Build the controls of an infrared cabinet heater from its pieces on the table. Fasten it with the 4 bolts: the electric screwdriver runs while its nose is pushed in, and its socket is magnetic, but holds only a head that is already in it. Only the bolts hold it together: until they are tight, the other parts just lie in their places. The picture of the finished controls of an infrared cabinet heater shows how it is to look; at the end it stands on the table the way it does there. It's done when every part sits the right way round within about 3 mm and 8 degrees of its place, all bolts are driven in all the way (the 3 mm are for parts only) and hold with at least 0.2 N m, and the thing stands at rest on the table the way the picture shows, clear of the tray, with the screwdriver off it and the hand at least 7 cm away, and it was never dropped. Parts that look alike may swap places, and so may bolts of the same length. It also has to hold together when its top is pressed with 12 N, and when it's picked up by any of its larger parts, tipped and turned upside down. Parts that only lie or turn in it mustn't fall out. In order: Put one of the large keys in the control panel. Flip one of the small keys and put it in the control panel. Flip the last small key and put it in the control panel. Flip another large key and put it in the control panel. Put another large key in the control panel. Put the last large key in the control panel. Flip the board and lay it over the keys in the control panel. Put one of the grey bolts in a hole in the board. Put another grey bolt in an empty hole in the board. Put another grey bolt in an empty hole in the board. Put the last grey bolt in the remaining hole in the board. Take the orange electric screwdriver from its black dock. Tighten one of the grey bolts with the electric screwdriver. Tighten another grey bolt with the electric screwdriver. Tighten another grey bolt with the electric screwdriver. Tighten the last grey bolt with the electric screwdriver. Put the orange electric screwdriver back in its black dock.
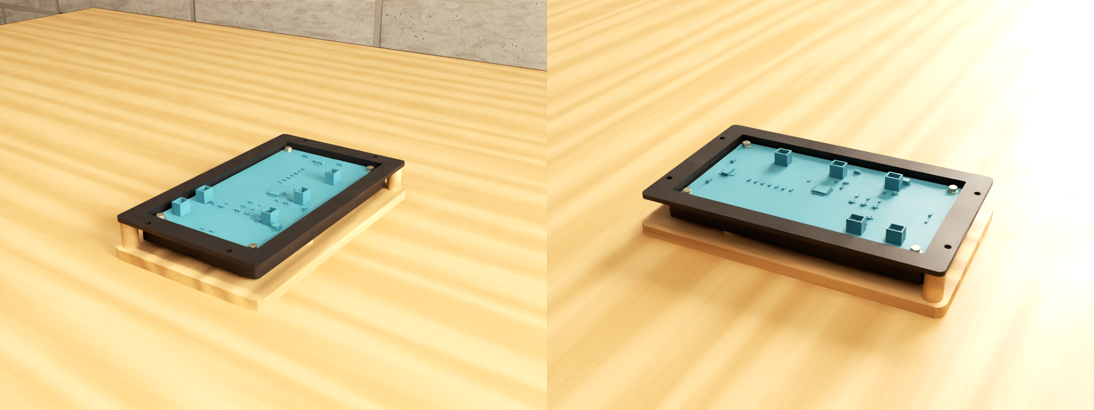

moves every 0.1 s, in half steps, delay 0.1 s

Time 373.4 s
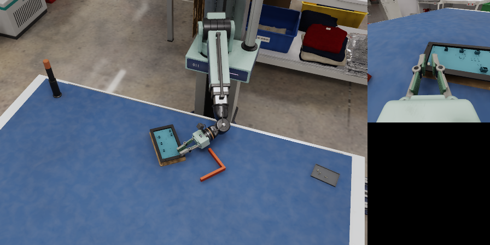C549 R507834500415517451450501587013e556812549

hold
hold
hold
hold
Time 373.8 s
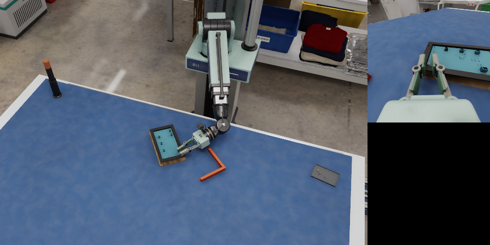C549 R507834500415517451450501587013e556812549

hold
hold
hold
hold
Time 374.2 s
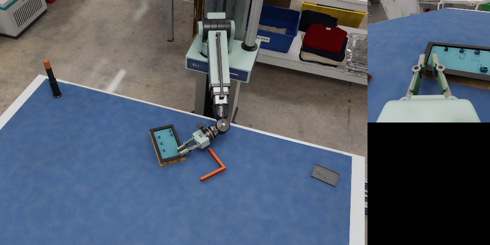C549 R507834500415517451450501587013e556812549

hold
hold
hold
hold
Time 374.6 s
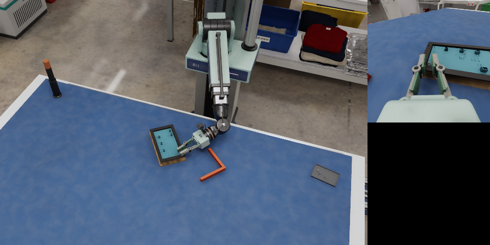C549 R507834500415517451450501587013e556812549

hold
hold
hold
hold
